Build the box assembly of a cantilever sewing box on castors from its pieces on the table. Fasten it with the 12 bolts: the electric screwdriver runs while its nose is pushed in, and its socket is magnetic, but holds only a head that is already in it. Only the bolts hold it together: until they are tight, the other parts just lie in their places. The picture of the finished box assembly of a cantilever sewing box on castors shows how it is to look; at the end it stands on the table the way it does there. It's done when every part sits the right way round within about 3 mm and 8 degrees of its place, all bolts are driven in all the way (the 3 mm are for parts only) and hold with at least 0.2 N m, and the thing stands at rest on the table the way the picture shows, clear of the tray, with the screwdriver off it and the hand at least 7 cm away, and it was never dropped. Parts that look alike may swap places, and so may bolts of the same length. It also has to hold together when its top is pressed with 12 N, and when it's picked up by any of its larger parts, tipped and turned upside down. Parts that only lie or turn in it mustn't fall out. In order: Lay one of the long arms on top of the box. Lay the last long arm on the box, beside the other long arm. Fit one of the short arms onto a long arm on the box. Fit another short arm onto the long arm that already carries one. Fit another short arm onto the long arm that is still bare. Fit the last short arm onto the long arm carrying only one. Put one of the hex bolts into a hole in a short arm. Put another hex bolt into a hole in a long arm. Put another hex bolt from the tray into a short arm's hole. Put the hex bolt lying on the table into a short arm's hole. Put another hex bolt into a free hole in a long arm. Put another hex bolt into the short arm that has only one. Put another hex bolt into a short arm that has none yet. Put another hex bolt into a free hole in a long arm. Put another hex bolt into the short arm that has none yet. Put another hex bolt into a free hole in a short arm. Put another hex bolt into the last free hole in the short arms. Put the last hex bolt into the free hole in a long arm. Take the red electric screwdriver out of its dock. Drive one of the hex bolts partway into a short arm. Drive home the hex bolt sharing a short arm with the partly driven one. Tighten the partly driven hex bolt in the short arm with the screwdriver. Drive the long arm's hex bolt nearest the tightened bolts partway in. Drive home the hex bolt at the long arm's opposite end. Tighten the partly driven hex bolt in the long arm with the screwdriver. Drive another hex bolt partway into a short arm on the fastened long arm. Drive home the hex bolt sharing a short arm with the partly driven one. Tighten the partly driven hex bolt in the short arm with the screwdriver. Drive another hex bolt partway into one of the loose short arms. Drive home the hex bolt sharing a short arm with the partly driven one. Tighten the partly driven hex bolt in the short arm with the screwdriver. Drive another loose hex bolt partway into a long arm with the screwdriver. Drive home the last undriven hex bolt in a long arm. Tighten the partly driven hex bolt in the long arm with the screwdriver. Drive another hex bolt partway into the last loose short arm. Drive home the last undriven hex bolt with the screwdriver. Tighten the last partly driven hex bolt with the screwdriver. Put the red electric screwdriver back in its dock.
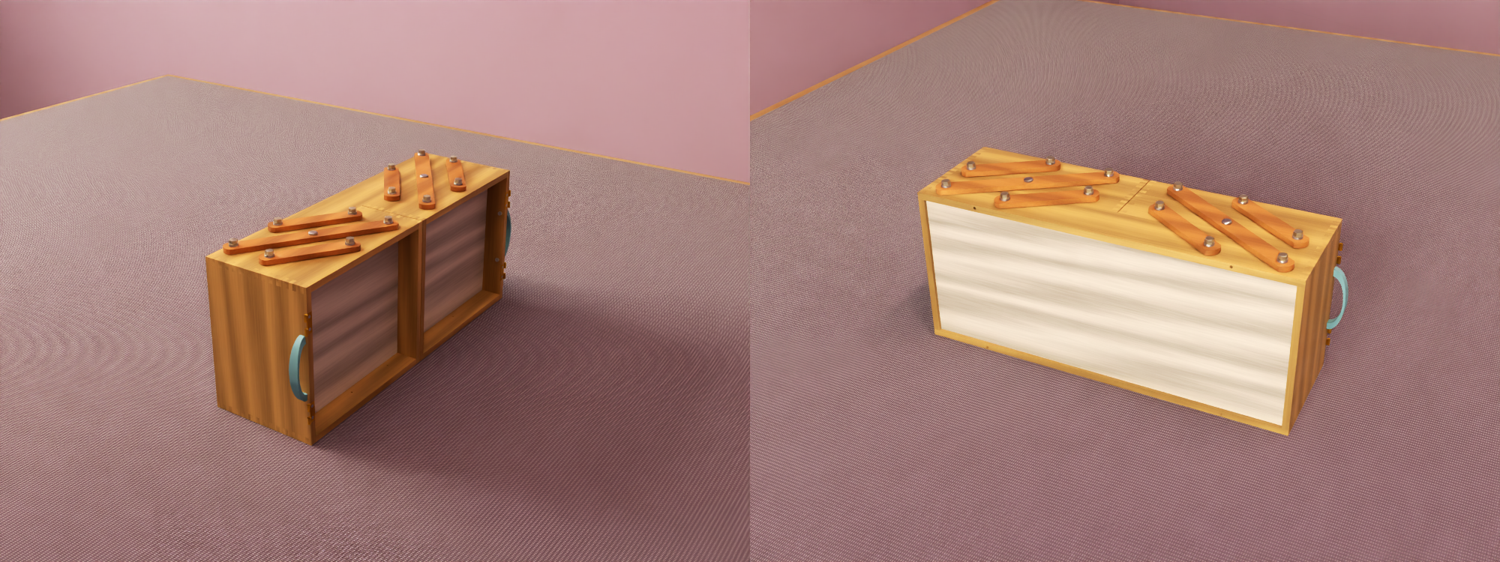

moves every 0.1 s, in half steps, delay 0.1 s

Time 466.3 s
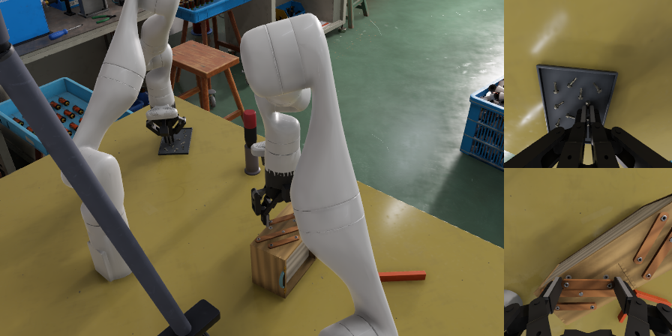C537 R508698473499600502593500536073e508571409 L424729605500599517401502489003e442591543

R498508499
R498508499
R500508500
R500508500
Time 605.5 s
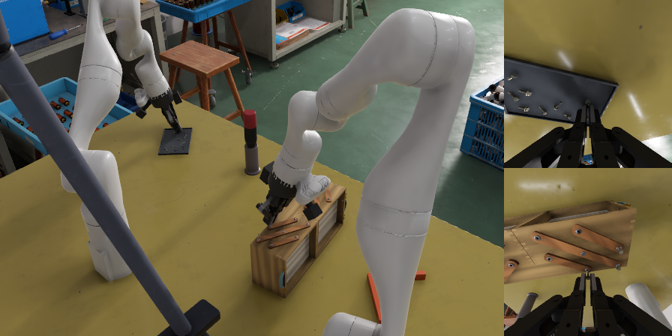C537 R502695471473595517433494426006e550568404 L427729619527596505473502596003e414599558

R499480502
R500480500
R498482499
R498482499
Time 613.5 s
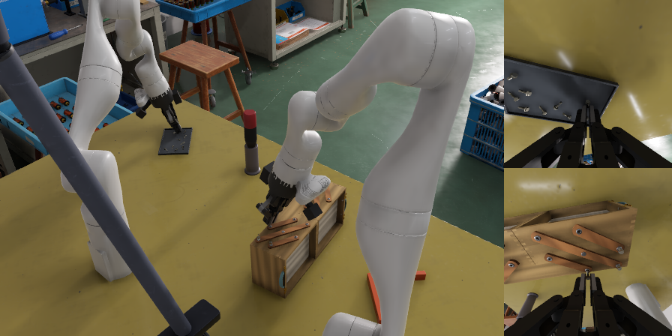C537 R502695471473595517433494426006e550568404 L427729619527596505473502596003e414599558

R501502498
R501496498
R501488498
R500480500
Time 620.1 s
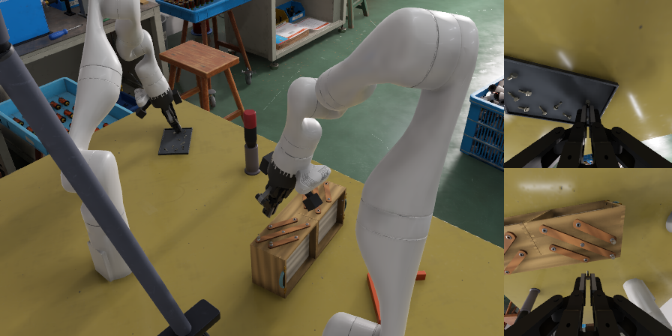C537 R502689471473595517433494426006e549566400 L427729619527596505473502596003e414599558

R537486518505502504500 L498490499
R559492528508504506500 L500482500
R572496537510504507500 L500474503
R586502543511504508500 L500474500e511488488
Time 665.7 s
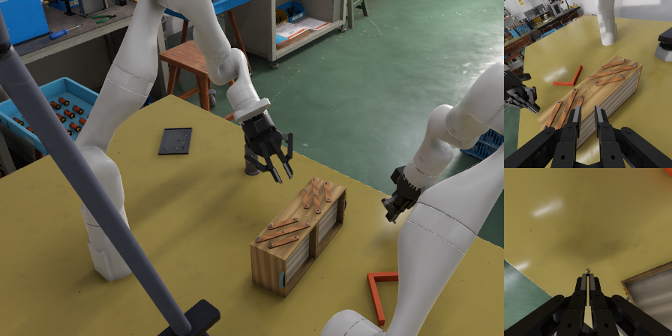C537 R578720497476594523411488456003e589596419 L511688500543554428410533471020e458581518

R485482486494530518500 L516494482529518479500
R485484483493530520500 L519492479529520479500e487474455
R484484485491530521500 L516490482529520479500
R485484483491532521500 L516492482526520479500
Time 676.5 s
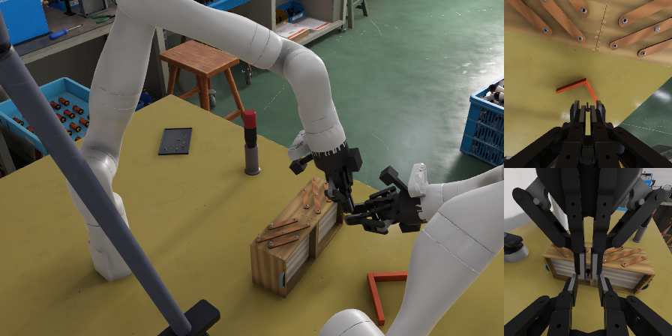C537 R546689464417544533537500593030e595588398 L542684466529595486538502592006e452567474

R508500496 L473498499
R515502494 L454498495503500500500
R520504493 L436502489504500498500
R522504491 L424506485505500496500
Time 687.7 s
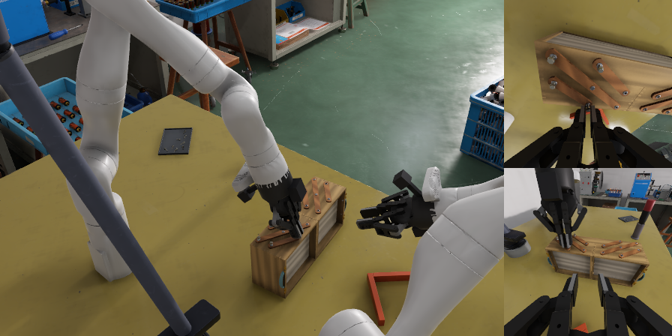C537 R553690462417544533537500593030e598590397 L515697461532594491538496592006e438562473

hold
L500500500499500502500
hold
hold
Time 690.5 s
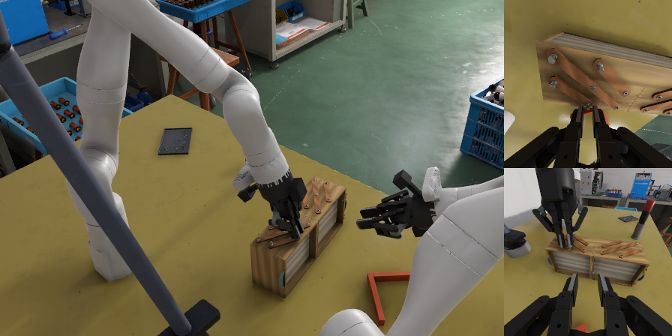C537 R553690462417544533537500593030e598590397 L515697461532594490538497593014e439562474

hold
hold
hold
hold
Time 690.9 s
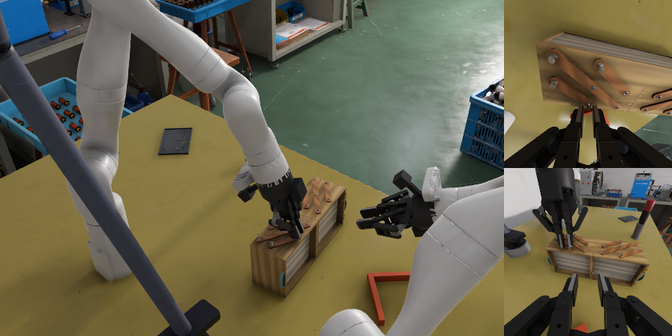C537 R553690462417544533537500593030e598590397 L515697461532594490538497593014e439562474

hold
hold
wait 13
L500498500
L500494500
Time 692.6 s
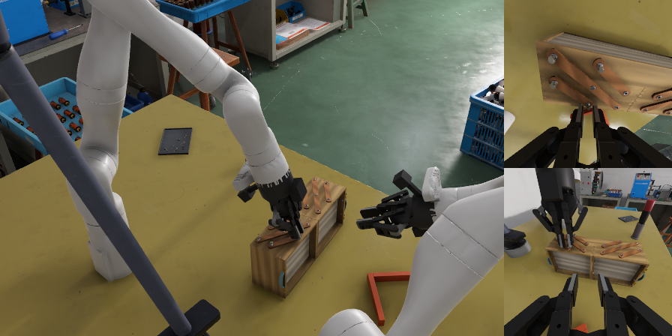C537 R553690462417544533537500593030e598590397 L515697461532594490538497593014e439562474

L499490502
L494484508
L488478519502502501500
L474478538500504503500
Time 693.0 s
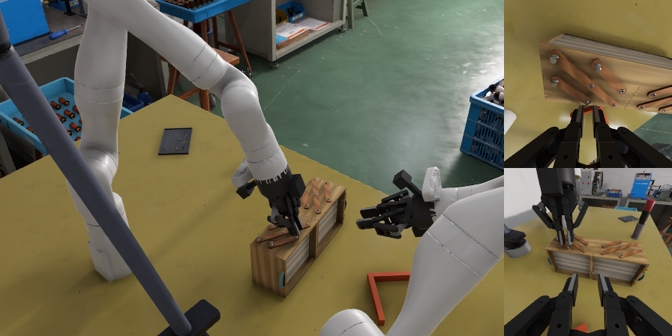C537 R553690462417544533537500593030e598590397 L514694462532594490538497592014e436561474

L459484554499506502500
L450492565499506502500
L450496565499506502500
L453500568500506503517
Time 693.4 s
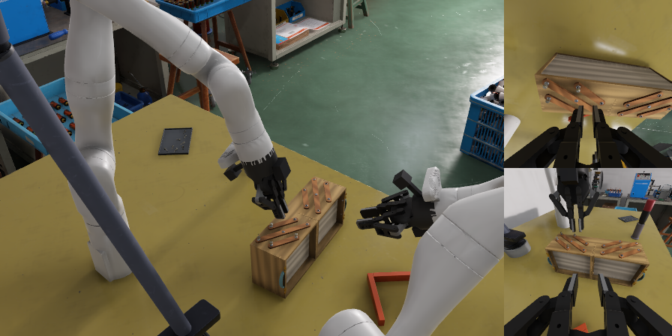C537 R553690462417544533537500593030e598590397 L505691473530595489542497591014e428560478

L455502569502506501500
L454504570500506503500
L451502571499506502500
L447502573500506503500
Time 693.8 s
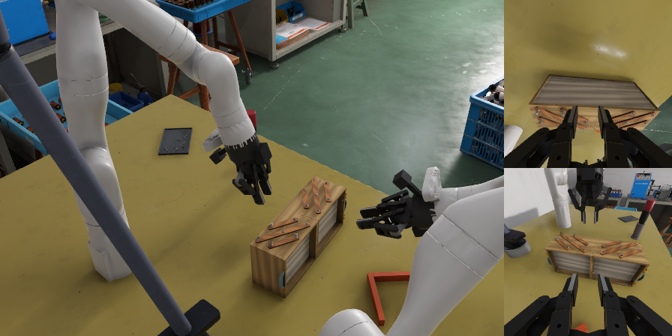C537 R553690462417544533537500593030e598590397 L496691488529595488546498589031e421559481

L446498574502506501500
L446496577500508503500
L444498583500508503500
L443498588500508503500
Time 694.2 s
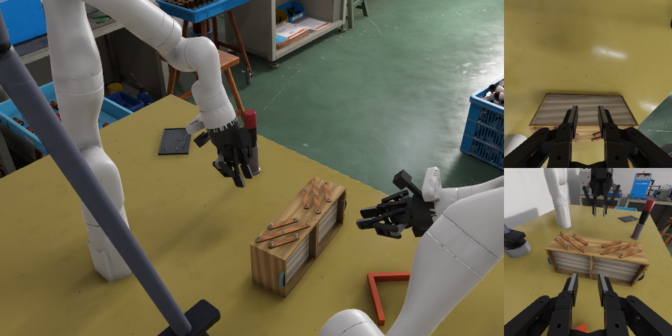C537 R553690462417544533537500593030e598590397 L484691503527595486551498586031e417558482

L439498589500508503500
L438500588500508503500
L440502585500508503500
L444502580498508503500
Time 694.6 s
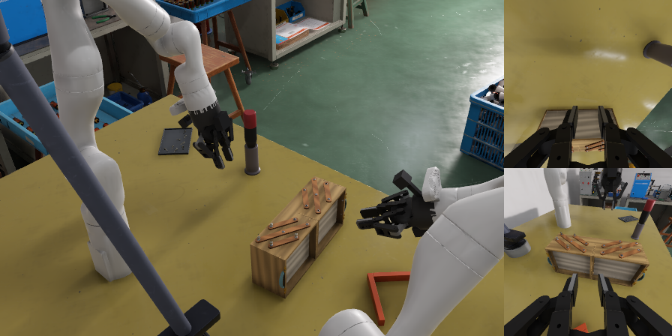C537 R553690462417544533537500593030e598590397 L471690522526596485556498583031e418559487

L443502582499508502500
L439504587500508503500e520512550
L436506590500508503500
L437510593500508503500
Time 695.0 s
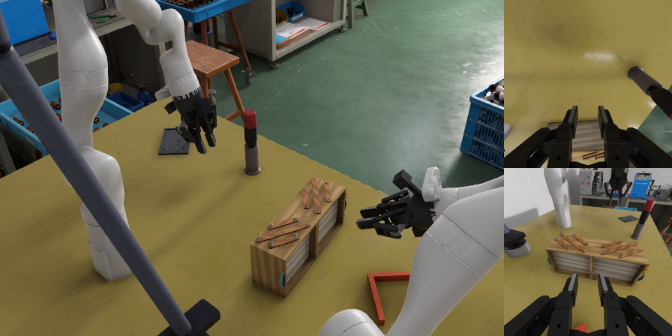C537 R553690462417544533537500593030e598590397 L459691540524596484561499579031e420561496

L439518589500508503500
L444524583499508502500
L444534580499508502500
L444544583500508503500
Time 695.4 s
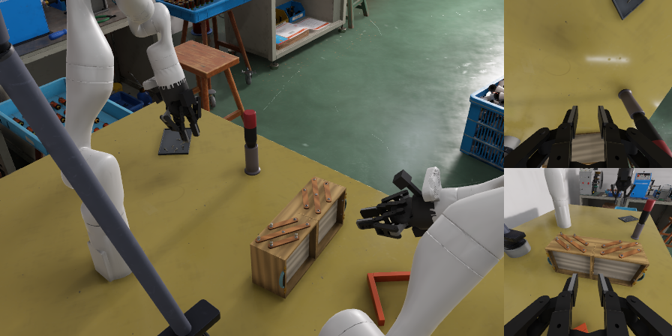C537 R553690462417544533537500593030e598590397 L446695558522596482565500576031e422565511

L445550582500508503500
L448550578499508502500e498546584
L447548576500506500500
L447550576500508500500
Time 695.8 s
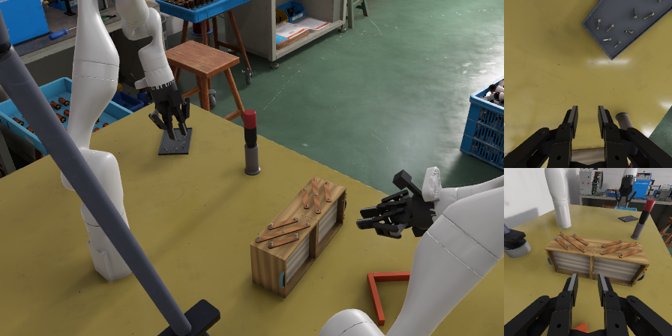C537 R553690462417544533537500593030e598590397 L435705575519596480570501572031e422574529

L447550576502508501500
L454554570500508503500
L461552558
L471546538500504500500e494542544
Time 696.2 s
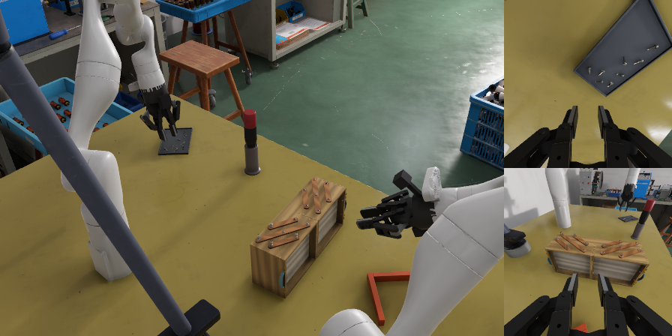C537 R553690462417544533537500593030e598590397 L424715590517596479574502568031e418586545

L483536522
L494524511
L500516503
L500506500
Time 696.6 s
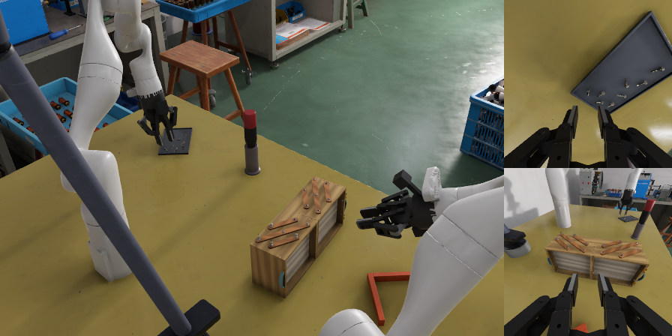C537 R553690462417544533537500593030e598590397 L421722594517596478575502567031e417593553

hold
hold
hold
hold
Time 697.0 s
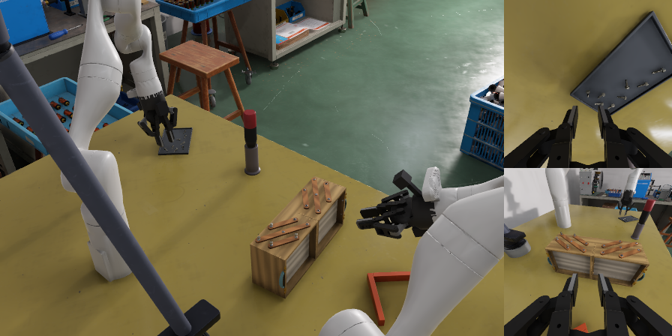C537 R553690462417544533537500593030e598590397 L421723594517596479575502567031e417593553

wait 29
L500500500500500500480
hold
hold
hold
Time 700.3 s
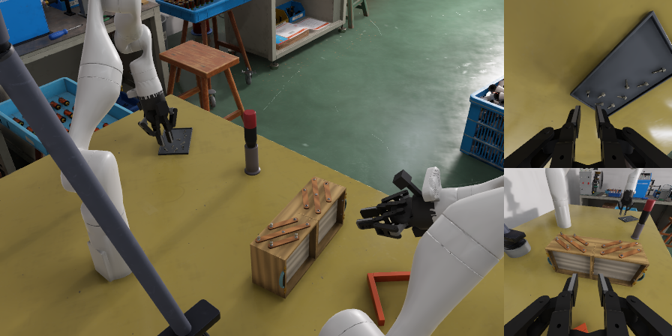C537 R553690462417544533537500593030e598590397 L421723594517596479575502567012e417593553

hold
L500502500
L500508500
L500514500
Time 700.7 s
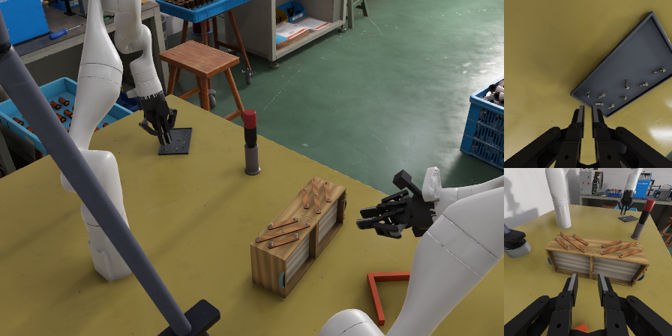C537 R553690462417544533537500593030e598590397 L421723594517596479575502567011e417593553

L501520498
L500520500
L498520499
L497516500
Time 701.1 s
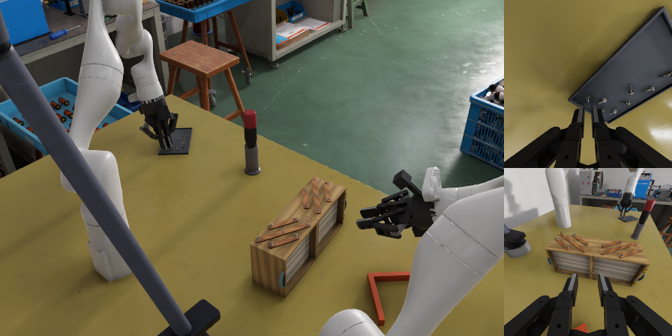C537 R553690462417544533537500593030e598590397 L421727594517596479575502567011e417595554

L500512500
hold
L500504500
hold
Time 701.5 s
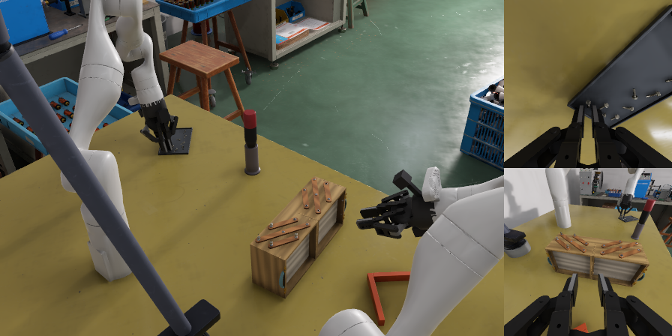C537 R553690462417544533537500593030e598590397 L421729594517596479575502567011e417597555

L500502500
L500502500500500500497
hold
hold
hold
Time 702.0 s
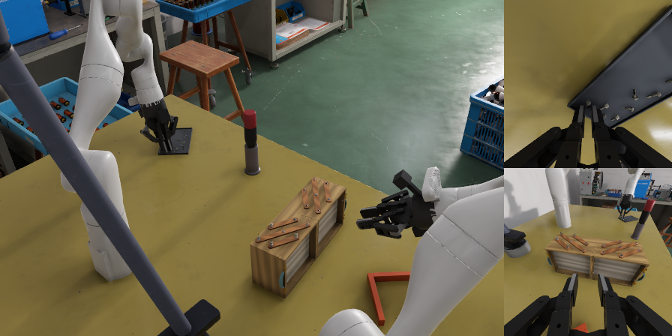C537 R553690462417544533537500593030e598590397 L421729594517596479575502567003e417597556

hold
L500502500500500500495
hold
hold
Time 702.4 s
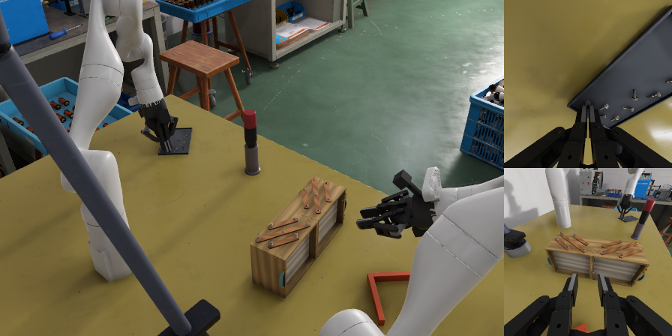C537 R553690462417544533537500593030e598590397 L421729594517596479575502567002e417597556

hold
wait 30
R499500502502500497500 L500496500
R495498504506498495490 L500488500
R490496507510494490500 L504472498499496502500
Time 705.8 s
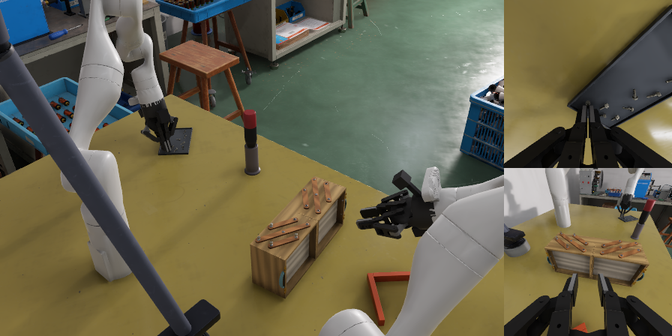C537 R552690462417545534537498593030e598590397 L421729594517596479575502567002e417597556

R486494509515490487500 L506458495497492500500
R482492511520488480500 L514450488493488502500
R482494511523488477500 L519450479489480504500
R479494514525486477500 L528452473486474505500
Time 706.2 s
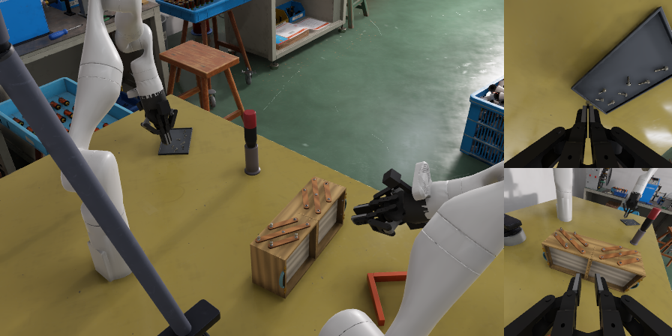C537 R549689464420550534529483594020e594586396 L423720592518596477569505572002e418593552

R479492517525484477500e478478489 L529458469484470505500
R479492517524482475500 L530458467482470504500
R482492517524482475500 L531454466482468504500
R479492517524482475500 L531452466482466507500e524482478
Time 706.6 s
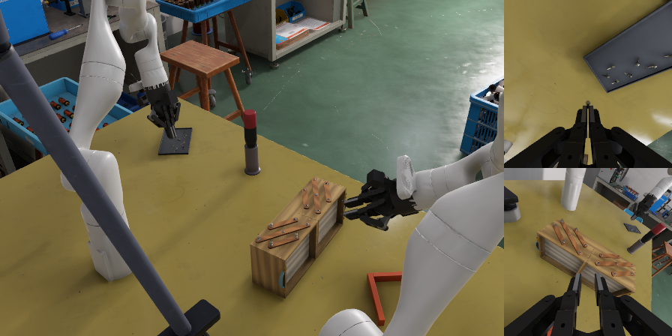C537 R545688467425557533513463592020e589582394 L429711585520593470552516584002e422589547

R481490515524482475500 L531456466482466507500
R476490515522480474500 L531458466481468508500
R479494514522480474500 L530454467481468508500
R478492516522480474500 L531454466480468507500
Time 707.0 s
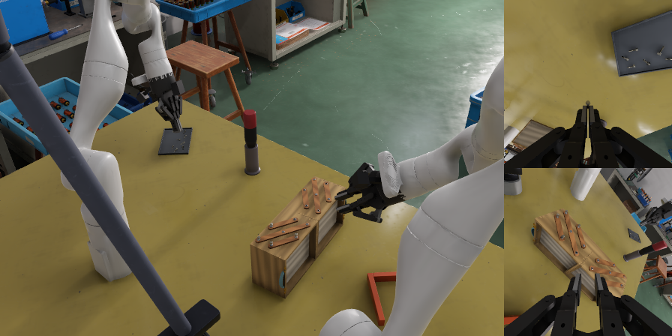C537 R541686471431564534492447584020e583577393 L436701578523590464529529591002e426585542

R481492515521480476500 L531452466481468508500
R478488516521478476500 L530454465480470510500
R479492514518480476500 L530454465480470510500
R481492515518480476500 L528458466480470510500
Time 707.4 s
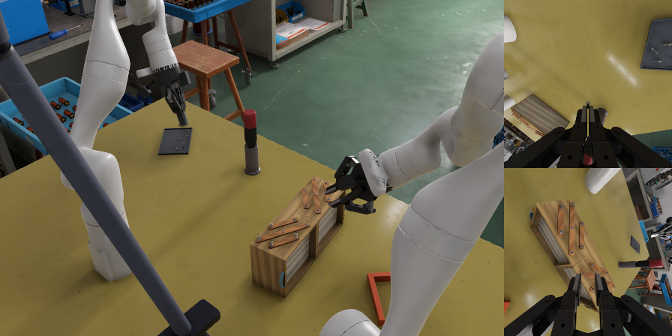C537 R537684474438571534469438572020e577573392 L442691571526587458505542590002e429581537

R478494516518478476500 L529462469480472510500e518494486
R482492517518476476500 L531466466480472510500
R479492517517474475500 L534474463479472511500
R482492517517474475500 L538484456477470513500
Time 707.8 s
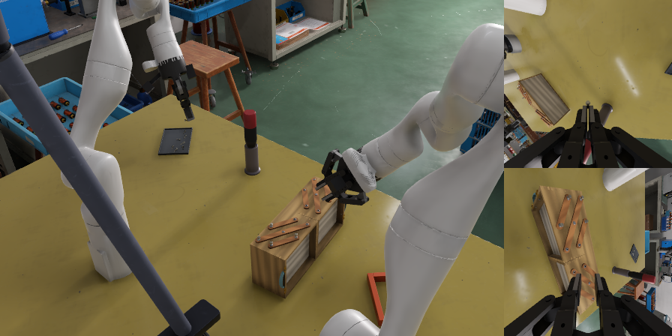C537 R532683477444576533448437557020e571570392 L449683564530582452483554582002e432579534

R479492514517474475500 L541492456479472514500
R482492517517476475500 L542496452479472514500
R479490517514474475500 L543498450479472514500
R479490517513474477500 L543500450478474516500e531500483
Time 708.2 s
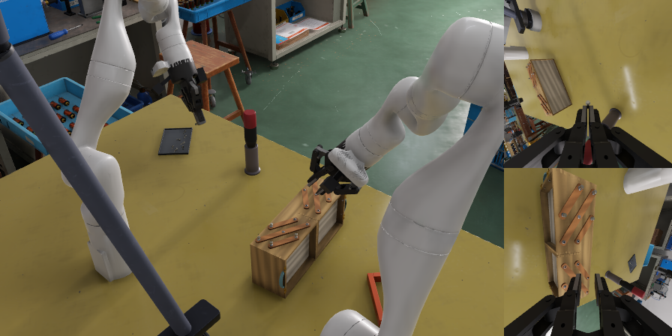C537 R528681481452581533428442538020e565568392 L457681554532578446461563567002e437579530

R479492514513474477500 L545500454478474516500
R480492513513474477500 L547502455478474516500
R479492514511472476500 L547500455478474516500
R481492515511472476500 L544500456478474516500
